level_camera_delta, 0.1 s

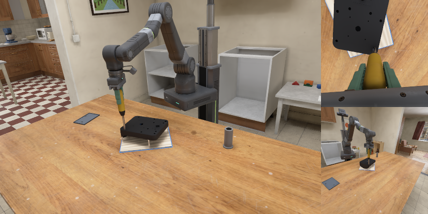R -226 389 1010, 0 100 -1, -15 -1 -99, 33. Base. Camera 630, -3 40 92, 100 8 0

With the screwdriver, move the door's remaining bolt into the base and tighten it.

R500499499500500500490
